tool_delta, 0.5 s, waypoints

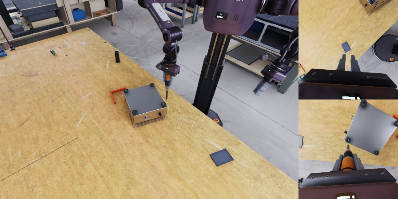R 112 681 847, 0 100 0, -75 0 66, 32. L 508 576 640, -39 91 -17, 20 26 94, 15. Base. Camera 1748, 0 70 71, 100 0 0

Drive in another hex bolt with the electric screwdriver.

R524503506500500500469 L500499500 B500500500
